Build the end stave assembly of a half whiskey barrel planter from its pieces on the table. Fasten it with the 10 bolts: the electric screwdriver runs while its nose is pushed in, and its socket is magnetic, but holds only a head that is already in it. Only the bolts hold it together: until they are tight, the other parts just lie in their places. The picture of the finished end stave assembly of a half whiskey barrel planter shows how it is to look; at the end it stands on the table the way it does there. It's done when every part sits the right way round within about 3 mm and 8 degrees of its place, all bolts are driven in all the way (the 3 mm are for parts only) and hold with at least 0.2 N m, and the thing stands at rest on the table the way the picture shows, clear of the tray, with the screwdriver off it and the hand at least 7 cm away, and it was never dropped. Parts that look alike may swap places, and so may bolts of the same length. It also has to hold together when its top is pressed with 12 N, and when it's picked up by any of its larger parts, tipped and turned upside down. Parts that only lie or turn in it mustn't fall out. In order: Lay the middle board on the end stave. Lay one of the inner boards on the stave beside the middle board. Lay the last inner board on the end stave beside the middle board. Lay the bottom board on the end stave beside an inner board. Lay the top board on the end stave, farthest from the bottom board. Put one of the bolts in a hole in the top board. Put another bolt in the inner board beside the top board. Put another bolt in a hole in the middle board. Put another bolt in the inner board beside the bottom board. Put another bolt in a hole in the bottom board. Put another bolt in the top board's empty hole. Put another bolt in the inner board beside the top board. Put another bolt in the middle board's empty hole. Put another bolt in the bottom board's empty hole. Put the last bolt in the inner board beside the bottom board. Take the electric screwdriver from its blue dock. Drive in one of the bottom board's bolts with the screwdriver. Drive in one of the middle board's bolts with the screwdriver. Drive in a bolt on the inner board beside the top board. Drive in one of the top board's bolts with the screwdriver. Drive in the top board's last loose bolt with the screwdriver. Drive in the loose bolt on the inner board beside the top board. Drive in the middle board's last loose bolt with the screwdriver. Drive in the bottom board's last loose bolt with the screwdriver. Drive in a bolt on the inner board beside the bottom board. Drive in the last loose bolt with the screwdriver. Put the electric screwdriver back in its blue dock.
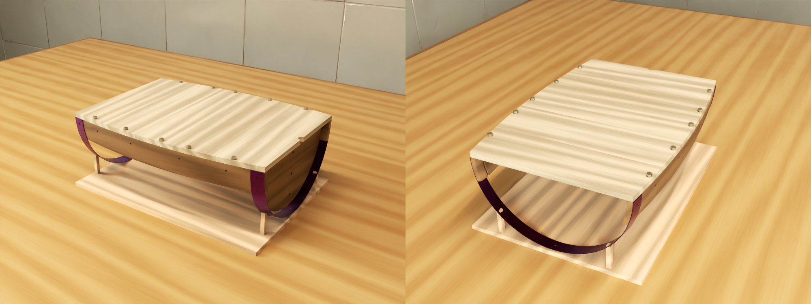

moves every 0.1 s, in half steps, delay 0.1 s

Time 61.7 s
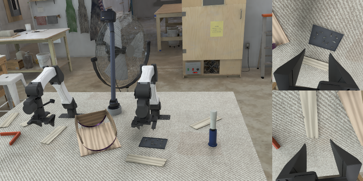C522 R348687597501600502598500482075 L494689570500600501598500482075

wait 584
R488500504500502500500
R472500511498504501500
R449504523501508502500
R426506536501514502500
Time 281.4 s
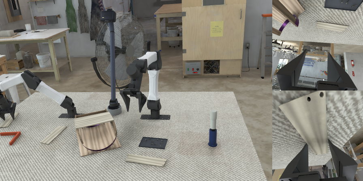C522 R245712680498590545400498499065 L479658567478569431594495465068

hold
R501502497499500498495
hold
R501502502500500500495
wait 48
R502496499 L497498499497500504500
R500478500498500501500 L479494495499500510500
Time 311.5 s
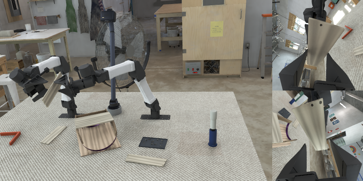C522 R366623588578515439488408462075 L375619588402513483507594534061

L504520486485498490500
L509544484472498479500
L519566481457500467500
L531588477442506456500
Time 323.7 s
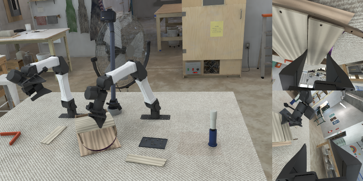C522 R364623589578515439488408462075 L425684584458590486532500405061

L497504515504502500500
hold
hold
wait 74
L497504511503502501515
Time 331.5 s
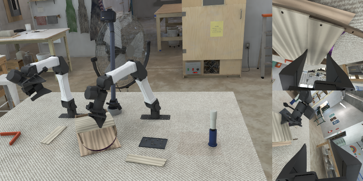C522 R364623589578515439488408462075 L425684585458590487532501405061

L499504510504502500507
L500506509
hold
hold
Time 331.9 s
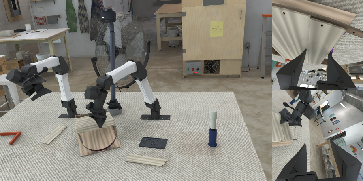C522 R364623589578515439488408462075 L425684585458590488531502405068

L500504504
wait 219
L500500504499500498500
L500494504495500498500
L501488502491500496500
L501482497487498498500
L501482497488498499500
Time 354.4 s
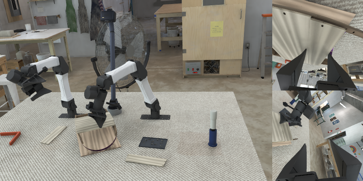C522 R364622589578515439488408462075 L425683585459590485531499405068

L501484497
hold
hold
hold
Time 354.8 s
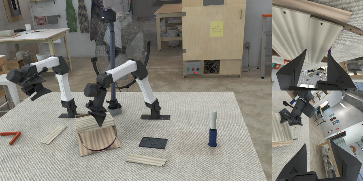C522 R364622589578515439488408462075 L425681585459590482532495405068

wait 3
L500496500498500501495
L500498500
L500498500500500500495
L502498499500500500495
L500498500500500500495
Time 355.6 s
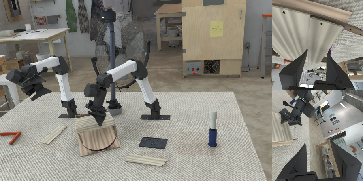C522 R364622589578515439488408462075 L426682584459590482532495405058

L500498500500500500495
L500498500500500500495
L500496500500500500495
L500496500500500500495
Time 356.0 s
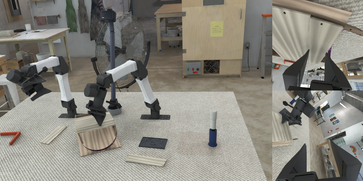C522 R364622589578515439488408462075 L426682584460590482532495405048

L500498500500500500495
L500498500500500500495
L500500500500500500495
L501500497500500500495
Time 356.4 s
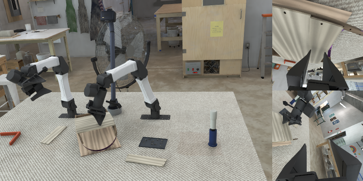C522 R364622589578515439488408462075 L426681585460590482532495405038

L501500497500500500495
L500500500500500500494
hold
hold
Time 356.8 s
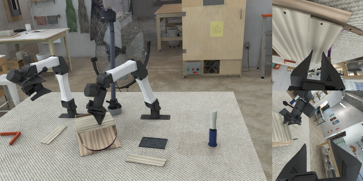C522 R364622589578515439488408462075 L426681585460590482532495405030

hold
L503506501
L505516502503500496500
L509526504503500494500
L509530504505500493500
L511528503505500493500
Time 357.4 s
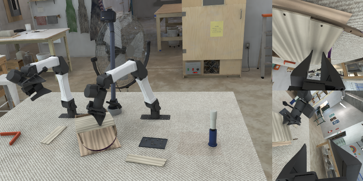C522 R364622589578515439488408462075 L426683585461590482532495405030

hold
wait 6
L515528506
L520524507506500490500
L527524508507498487500
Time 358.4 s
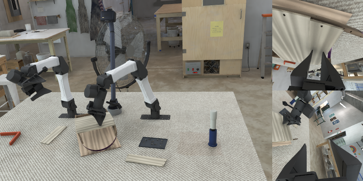C522 R364622589578515439488408462075 L426683585460590482532495405030

L533526510509498486500
L533528511
L533528510508498485500
hold
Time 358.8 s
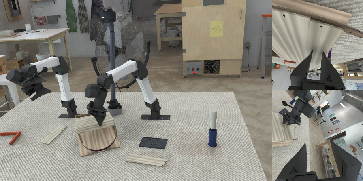C522 R364622589578515439488408462075 L427683585460590482532496405030

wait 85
L533528511
L535528510508498485500
L537528510
hold
hold
